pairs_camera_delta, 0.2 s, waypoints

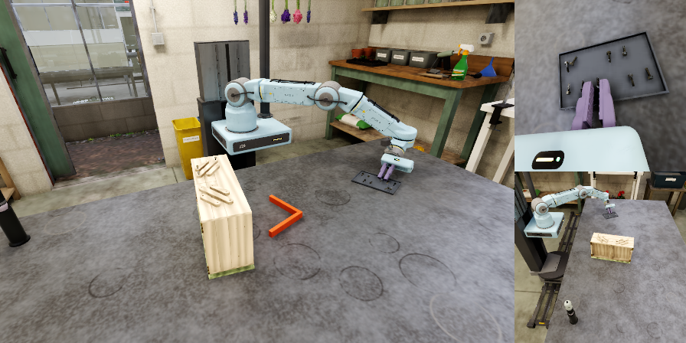R 459 17 1004, -55 79 -27, -74 -31 59, 10. Base. Camera 521, -2 -88 -48

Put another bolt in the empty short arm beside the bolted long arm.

position x=+0 y=+0 z=+1 rotation rx=+0.4 ry=+0.2 rz=-0.3 grip=-10 | base forward=+0 left=+0 turn_left=+0.0
